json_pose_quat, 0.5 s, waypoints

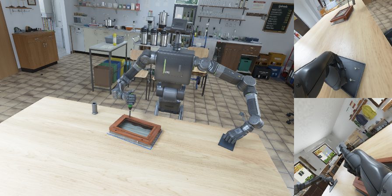R 325 -185 226, -12 99 6, 98 11 18, 0, tips 65 95 79, 22 39 69, 5 35 64, -11 32 64, -27 35 69. L 323 460 3, -18 -11 -98, -47 88 -1, 3, tips 18 -34 107, 18 -60 108, 7 -43 74, -10 -40 66, -21 -39 60. Base. Camera 1392 79 779, -87 -17 -45, -23 97 7
{"right": {"position": [0.325, -0.185, 0.226], "rotation": [0.497, -0.408, -0.553, -0.530], "gripper": 0.000, "thumb": [0.065, 0.095, 0.079], "index": [0.022, 0.039, 0.069], "middle": [0.005, 0.035, 0.064], "ring": [-0.011, 0.032, 0.064], "little": [-0.027, 0.035, 0.069]}, "left": {"position": [0.323, 0.460, 0.003], "rotation": [0.100, 0.240, -0.965, 0.031], "gripper": 0.003, "thumb": [0.018, -0.034, 0.107], "index": [0.018, -0.060, 0.108], "middle": [0.007, -0.043, 0.074], "ring": [-0.010, -0.040, 0.066], "little": [-0.021, -0.039, 0.060]}, "base": [0.000, 0.000, 0.000]}

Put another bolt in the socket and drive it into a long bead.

{"right": {"position": [0.325, -0.186, 0.222], "rotation": [0.505, -0.407, -0.542, -0.534], "thumb": [0.064, 0.096, 0.080], "index": [0.022, 0.041, 0.065], "middle": [0.005, 0.038, 0.060], "ring": [-0.012, 0.035, 0.059], "little": [-0.027, 0.036, 0.066]}, "left": {"position": [0.323, 0.460, -0.005], "rotation": [0.100, 0.239, -0.965, 0.030], "gripper": 0.000, "thumb": [0.017, -0.036, 0.106], "index": [0.018, -0.058, 0.107], "middle": [0.006, -0.043, 0.074]}, "base": [0.000, 0.001, 0.000]}
